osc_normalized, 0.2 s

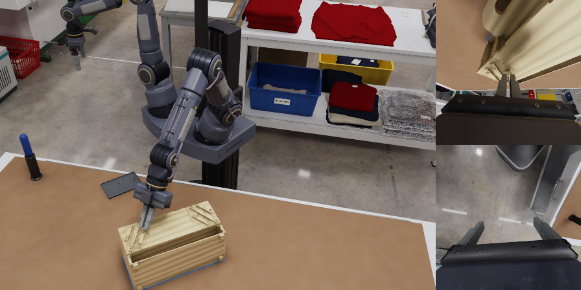R 235 -488 312, 0 0 -100, 71 71 0, 110. L 605 346 178, 54 12 -83, -22 98 0, 6. Base. Camera 1134 1082 1186, -60 -51 -62, -66 75 2

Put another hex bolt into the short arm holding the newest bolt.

[0.000, 0.000, 0.000, 0.000, 0.000, 0.000, -1.00, 0.001, 0.000, 0.004, 0.000, 0.000, 0.000, 1.00, 0.000, 0.000, 0.000]
